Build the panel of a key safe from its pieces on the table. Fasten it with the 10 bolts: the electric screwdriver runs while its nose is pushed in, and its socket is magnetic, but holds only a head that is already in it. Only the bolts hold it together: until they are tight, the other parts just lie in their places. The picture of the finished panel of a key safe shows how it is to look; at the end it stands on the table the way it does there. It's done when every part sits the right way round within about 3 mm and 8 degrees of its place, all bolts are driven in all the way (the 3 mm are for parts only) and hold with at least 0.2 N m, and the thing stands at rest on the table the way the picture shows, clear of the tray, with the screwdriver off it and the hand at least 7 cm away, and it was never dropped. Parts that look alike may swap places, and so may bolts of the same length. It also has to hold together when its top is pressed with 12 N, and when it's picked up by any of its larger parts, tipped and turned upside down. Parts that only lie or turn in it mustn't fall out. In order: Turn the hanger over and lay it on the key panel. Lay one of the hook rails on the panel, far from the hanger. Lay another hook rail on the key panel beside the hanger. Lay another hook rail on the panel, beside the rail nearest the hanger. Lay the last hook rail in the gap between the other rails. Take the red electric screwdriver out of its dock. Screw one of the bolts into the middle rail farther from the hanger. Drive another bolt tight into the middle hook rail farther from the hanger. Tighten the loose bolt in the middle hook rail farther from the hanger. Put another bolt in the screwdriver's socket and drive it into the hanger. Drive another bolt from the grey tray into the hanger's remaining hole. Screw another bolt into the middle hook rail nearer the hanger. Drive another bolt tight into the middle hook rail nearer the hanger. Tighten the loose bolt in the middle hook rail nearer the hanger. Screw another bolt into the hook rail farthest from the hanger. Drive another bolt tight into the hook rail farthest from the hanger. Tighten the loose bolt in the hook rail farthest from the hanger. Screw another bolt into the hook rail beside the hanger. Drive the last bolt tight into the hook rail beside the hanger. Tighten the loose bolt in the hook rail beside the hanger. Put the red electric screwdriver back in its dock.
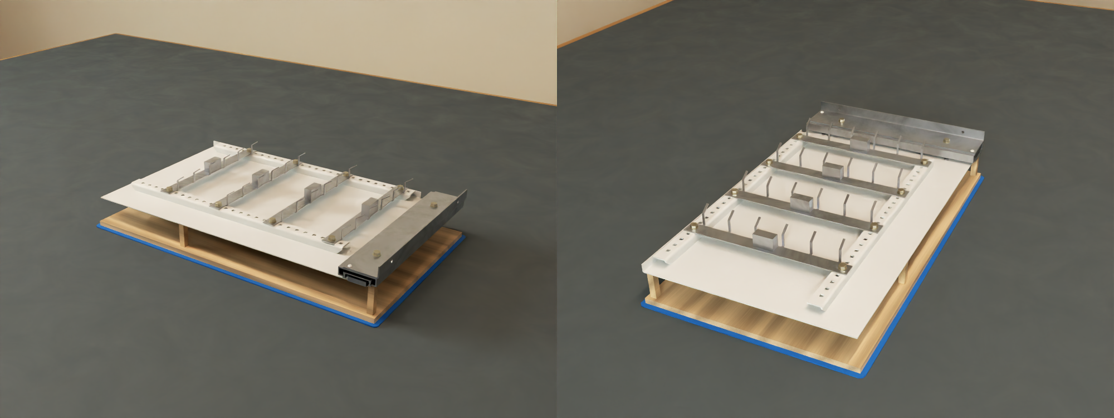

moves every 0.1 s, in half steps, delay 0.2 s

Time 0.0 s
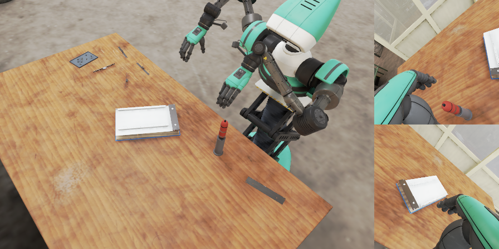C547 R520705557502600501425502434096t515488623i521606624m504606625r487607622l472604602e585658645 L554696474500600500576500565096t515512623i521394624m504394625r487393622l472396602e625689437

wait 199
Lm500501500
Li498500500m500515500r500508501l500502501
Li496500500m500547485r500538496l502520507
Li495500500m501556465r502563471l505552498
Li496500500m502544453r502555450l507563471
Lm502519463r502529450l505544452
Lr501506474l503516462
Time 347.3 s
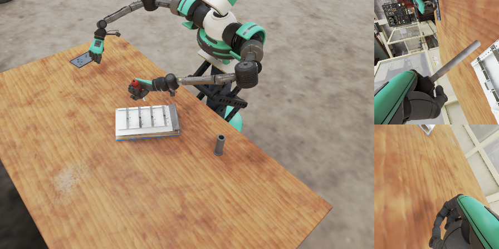C547 R382768618482598497501497400000t518539606i520552608m506544566r490541559l479540553e454701689 L444733505431550448564507423000t535437603i520463568m506464569r491469564l478470562e572685498

R558506465500436508500t500503499 L479532571534492498500m500490488
R558504465497436508500 L472530570533492500500
R558502468497436508500 L465530565528494501500
R556502469496438507500 L460530562525494501500
R556504469494438508500 L454534559521496502500
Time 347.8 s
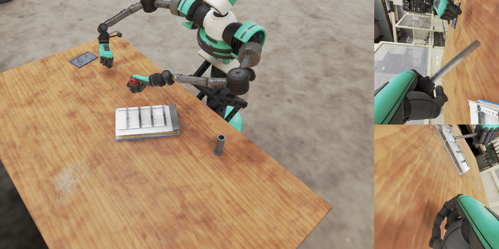C547 R396769609478596485554499416000t518540606i520552608m506544566r490541559l479541553e453702686 L440742524437567461570528434000t535437603i520463568m506464569r491469564l478470562e565697500

R555504468493436507500 L449532553518496502500
R555504468493436507500e486506467 L443530550514496503500
R555504468494438505500 L436528546511498503500r499490491
R552504471493442504500 L432532544508498503500
R542508475494450503500 L432530542507498504500m499491488
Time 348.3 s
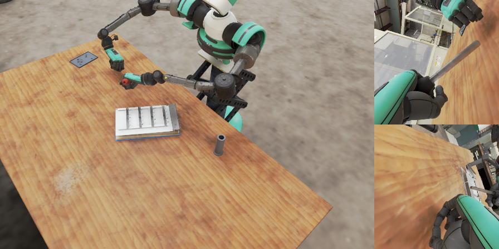C547 R411770600484594469591501458000t518540606i520552608m506544566r490541559l479540553e450704680 L427751539437573471572540444000t535437603i520463568m506464569r491469564l478470562e553711508

R532514481496464501500 L438534542508498503500
R517516489497480500500 L448530541
R506514497 L462528541504500502500
L476524539
L486518535
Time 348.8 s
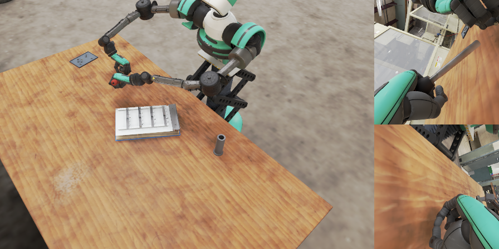C547 R420773594495592460600502494000t518540606i520552608m506544566r490541559l479541553e448707672 L411760550437574476573545449000t535437603i520463568m505464569r491468564l478470562e539720523

L496514528
L502512523
L504508519
L502506514
L501502507501500501500
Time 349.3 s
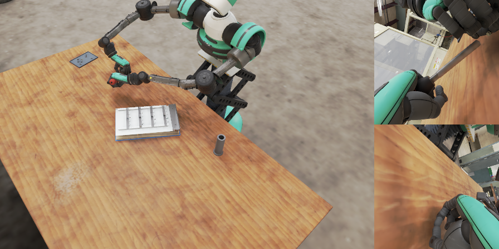C547 R420774594496592460600502494000t518540606i520552608m506544566r490541559l479541553e448707672 L408765558436574477572546449000t535437603i520463568m505464569r491468564l478470562e535725531

L501498501
L503498500500500500500
hold
hold
hold
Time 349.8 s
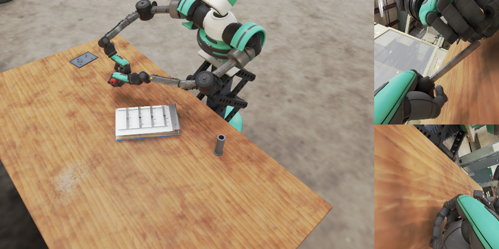C547 R420774594496592460600502494000t518540606i520552608m506544566r490541559l479541553e448707672 L408766559436573477572547449000t535437603i520463568m505464569r491468564l478470562e536727532

Lm500490488
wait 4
Lr498490490
hold
Rt501504498i500496498 L501498501
Rm500500498r499501498l500501499 L503498506
Rt501505497i501495497l500501498 L504500510
Rm500500497r500501498 L504502510
Rm500501498r500501498 L503504509
